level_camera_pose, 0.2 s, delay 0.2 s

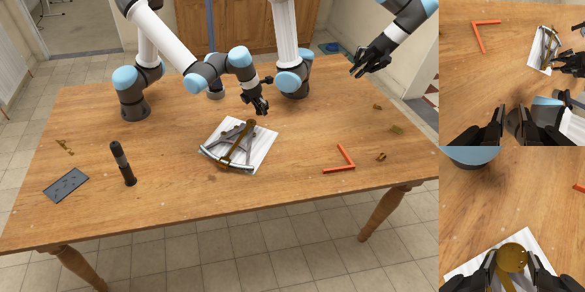R 151 731 920, 35 93 10, 51 -9 -86, 49. L 517 574 939, -49 87 3, -86 -48 14, 22. Camera 1625, -2 72 69, 100 3 0
R538683480535593510551491414049 L629643485451587503414452514022

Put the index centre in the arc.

R531690485503600502551500414039 L641637488488599501401488490022
